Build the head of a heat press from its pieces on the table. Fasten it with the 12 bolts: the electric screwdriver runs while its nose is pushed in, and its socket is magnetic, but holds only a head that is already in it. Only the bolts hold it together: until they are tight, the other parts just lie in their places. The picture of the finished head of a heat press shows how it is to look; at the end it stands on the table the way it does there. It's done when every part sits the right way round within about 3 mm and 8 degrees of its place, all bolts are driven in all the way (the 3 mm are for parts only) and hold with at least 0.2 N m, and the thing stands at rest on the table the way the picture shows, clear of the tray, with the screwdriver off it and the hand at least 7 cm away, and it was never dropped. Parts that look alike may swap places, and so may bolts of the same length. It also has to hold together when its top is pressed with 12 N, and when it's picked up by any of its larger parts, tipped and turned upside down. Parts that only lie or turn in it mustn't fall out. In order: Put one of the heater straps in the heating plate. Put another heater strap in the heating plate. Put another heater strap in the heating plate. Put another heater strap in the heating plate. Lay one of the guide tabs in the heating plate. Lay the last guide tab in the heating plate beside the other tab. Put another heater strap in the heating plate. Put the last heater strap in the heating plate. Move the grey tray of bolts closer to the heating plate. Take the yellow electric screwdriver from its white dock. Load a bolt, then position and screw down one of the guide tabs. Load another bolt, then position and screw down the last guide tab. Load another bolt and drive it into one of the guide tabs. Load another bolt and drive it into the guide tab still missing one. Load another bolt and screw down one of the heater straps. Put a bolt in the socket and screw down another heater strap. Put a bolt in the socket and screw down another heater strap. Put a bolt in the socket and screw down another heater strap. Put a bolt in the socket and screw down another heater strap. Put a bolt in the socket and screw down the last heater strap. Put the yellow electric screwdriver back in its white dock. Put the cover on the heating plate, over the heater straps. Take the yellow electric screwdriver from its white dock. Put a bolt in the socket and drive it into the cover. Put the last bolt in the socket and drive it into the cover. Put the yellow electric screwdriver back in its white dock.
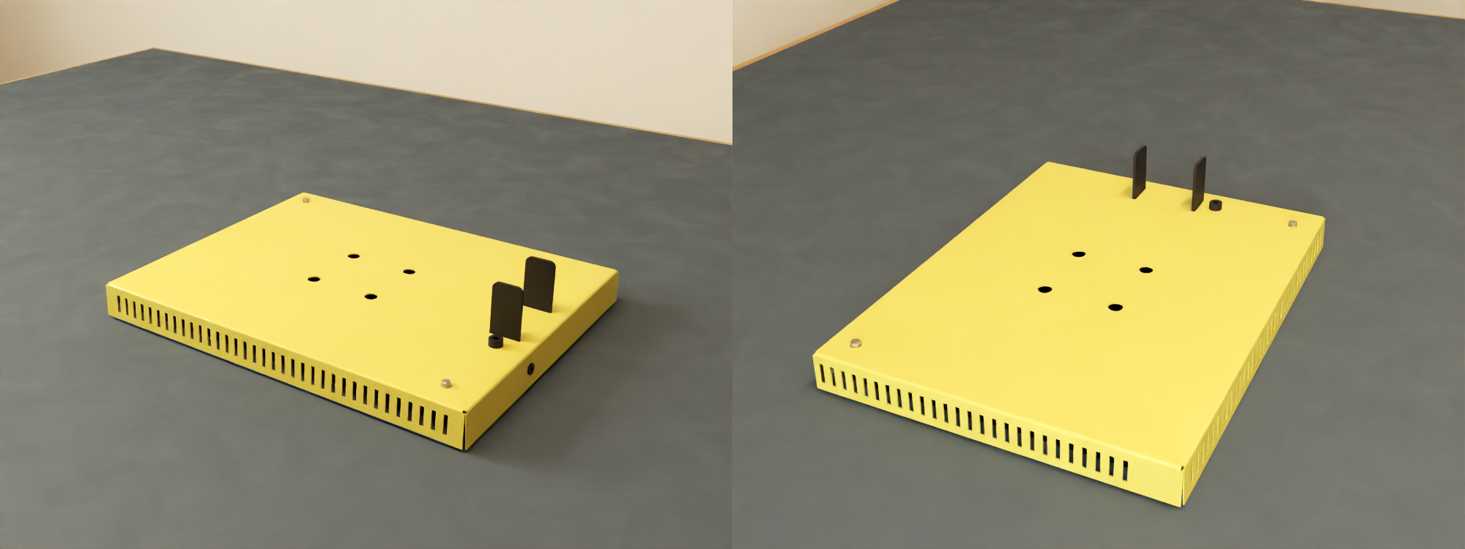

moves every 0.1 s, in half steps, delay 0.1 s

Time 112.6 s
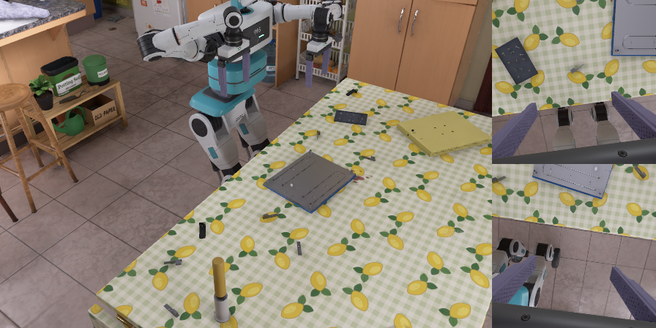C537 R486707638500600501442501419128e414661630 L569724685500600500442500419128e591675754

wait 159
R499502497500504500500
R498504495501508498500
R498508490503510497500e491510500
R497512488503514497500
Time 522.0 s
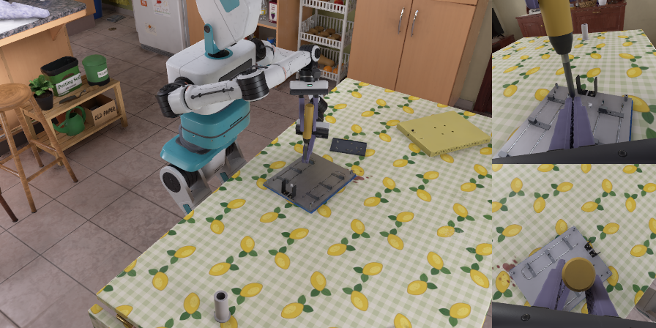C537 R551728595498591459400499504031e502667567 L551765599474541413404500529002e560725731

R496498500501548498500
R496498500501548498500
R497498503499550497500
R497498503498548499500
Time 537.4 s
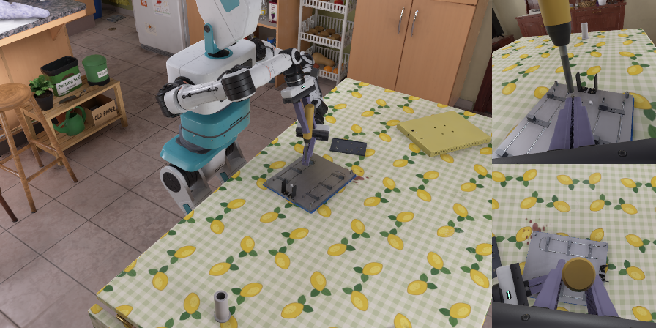C537 R554728596530592473432501427031e491659553 L551768599473540412404500529002e560726731

hold
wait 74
L501512503501500498500
L506526507504502495500
L520526524513504486500
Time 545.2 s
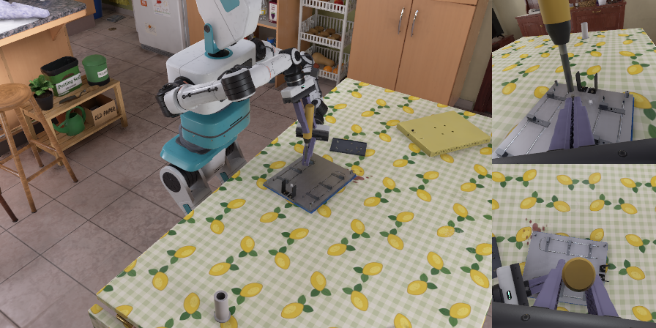C537 R554728596530592473432501427031e491659553 L551769599474541413404501529002e559727731

L536518542522506475500
R498498499 L549514561532510466500
L559514574540514459500
L566514582545516459500
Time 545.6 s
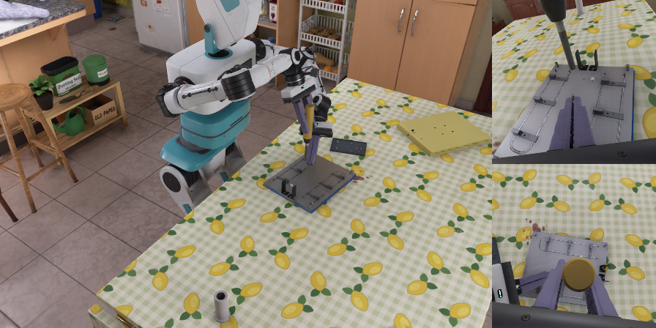C537 R553728596530592473432501427031e491659553 L558774608478558421407512535002e561720733

L572512584546518459500
L572510584548522462500
L569508585549524465500
L568508587550526467500
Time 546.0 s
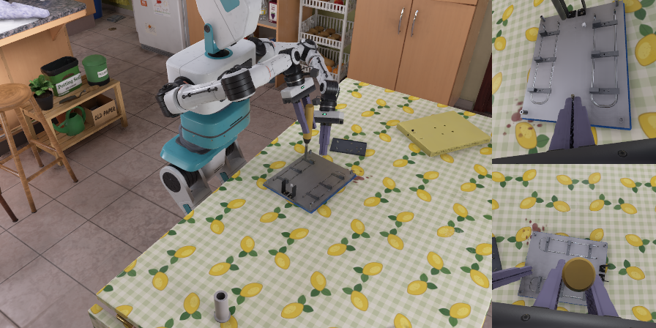C537 R553728596530592473432501427031e491659553 L574776626492585448419525554002e564712734

L568506587551528470500
L570504588551528474500e522488470
L570504588552528477500
L559510574548524482500
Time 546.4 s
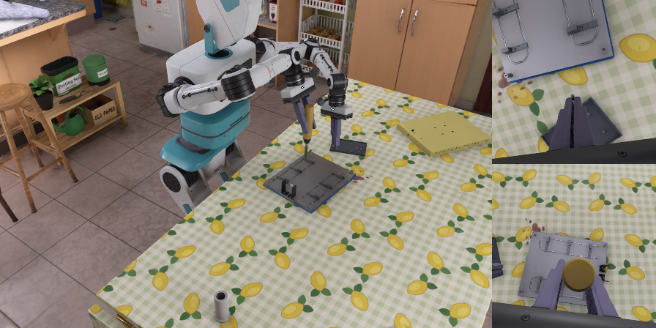C537 R553728596530592473432501427031e491659553 L590777645506598482438518576002e567709729

L545520557538520488500
L527530532523514493500
L510534511511506496500
L501524503
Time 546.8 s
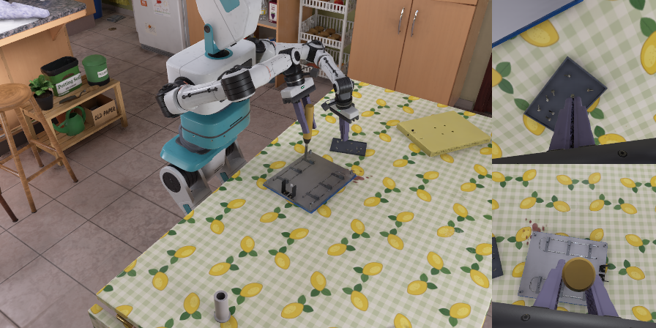C537 R553728596530592473432501427031e491659553 L600781657515599508451501587002e570710724

L500510500
L498502499
L498500499
hold
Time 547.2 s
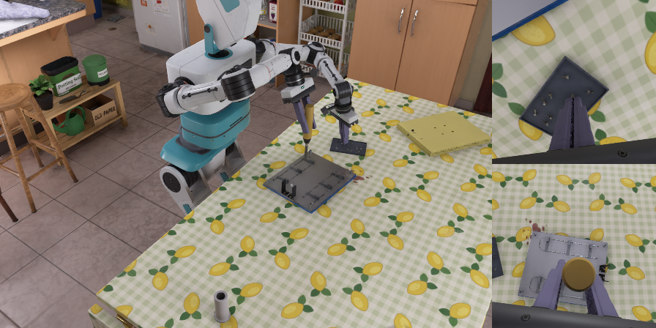C537 R553728596530592473432501427031e491659553 L601784658516598509451500587002e570711723

hold
L500502500
L501508498
L499512497
L498510499500500500514
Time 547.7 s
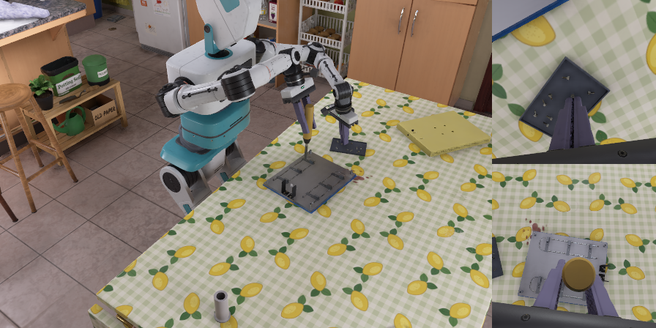C537 R553728596530592473432501427031e491659553 L601785657516598509451500587002e570712723

L498506499500500500508
hold
hold
hold
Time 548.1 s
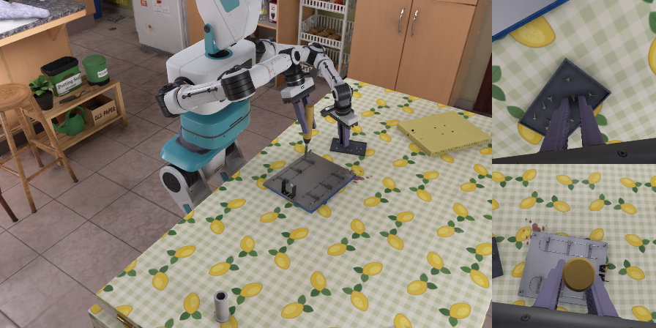C537 R553728596530592473432501427031e491659553 L600786657516598509451500587014e570712723

hold
hold
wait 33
L500492500
L500474500
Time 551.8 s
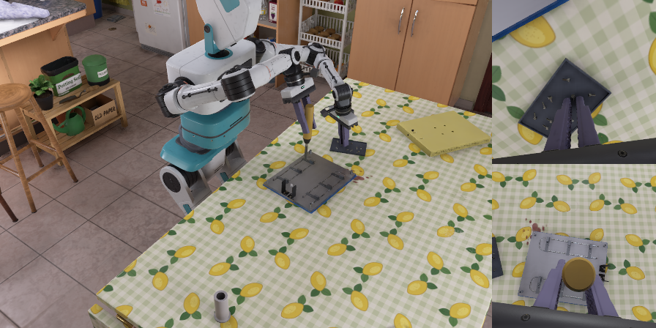C537 R553728596530592473432501427031e491659553 L600786657516598509451500587009e570712723

L499460502502502496503
L499454502505504489503
L501470503508504488503
L501502503505502494503
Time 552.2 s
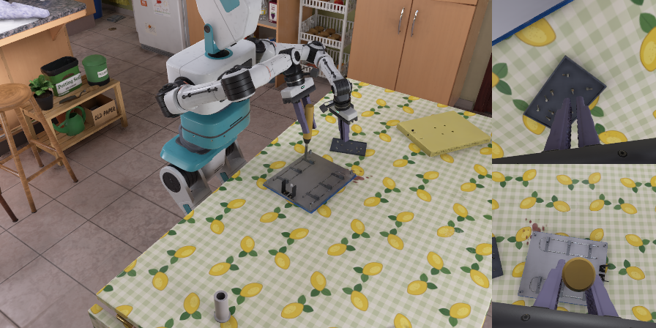C537 R553728596530592473432501427031e491659553 L600779657520597510453500588009e571710723

L504524502502500496496
L504534500501500498500
L503528499
R500498500 L500514500500500500505
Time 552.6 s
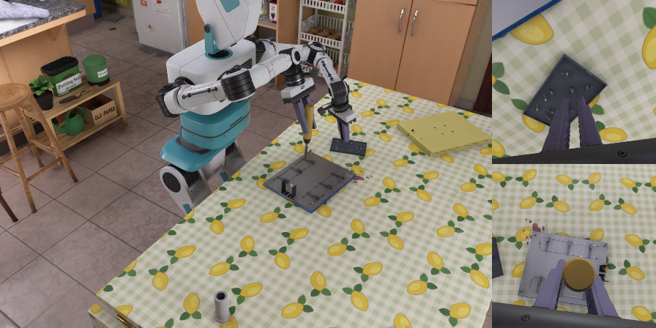C537 R553728596530592473432501427031e491659553 L601782658524596512453500588012e571711722

L502502501500500500500
hold
hold
hold
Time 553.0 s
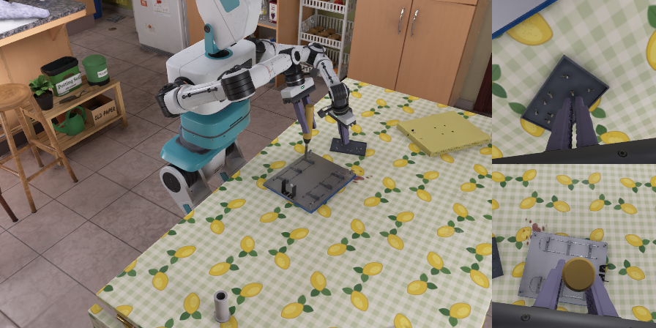C537 R553728596530592473432501427031e491659553 L601784658523596513453500588007e571712722

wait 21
L500504500
L499510502
L499512502
L500512500
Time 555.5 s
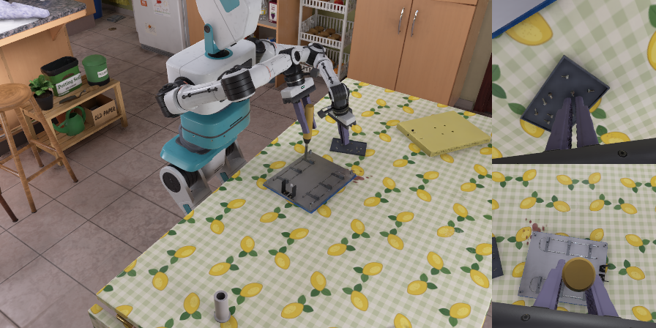C537 R553728596530592473432501427031e491659553 L601785658524596513453500589007e571712722

L499508497
hold
hold
hold
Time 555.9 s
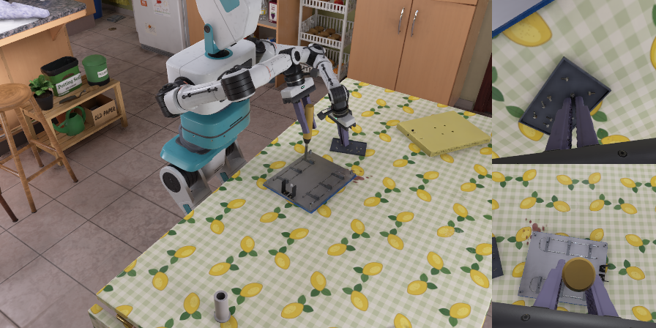C537 R553728596530592473432501427031e491659553 L601786657524596513453500588007e570713722

hold
hold
hold
hold
L500500500500500500493
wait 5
L500498500
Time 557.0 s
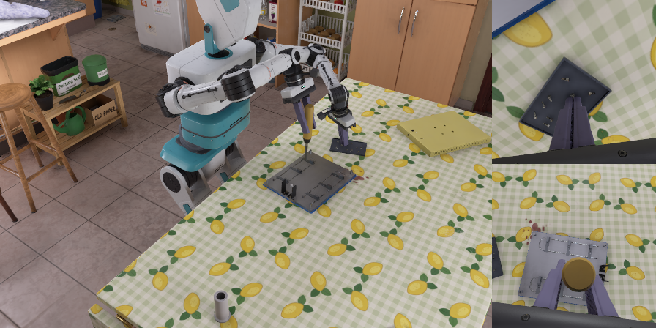C537 R553728596530592473432501427031e491659553 L601786657524596513453500588001e571713722

L500494500
L500486500
L499482502
L499486502
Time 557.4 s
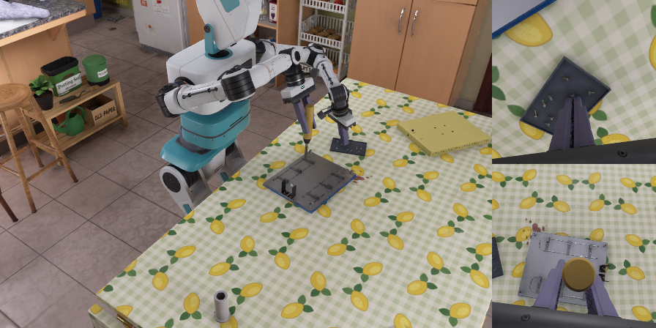C537 R553728596530592473432501427031e491659553 L601785657524596512453500589002e571712722

hold
hold
hold
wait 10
R500498500498498499500 L500496500
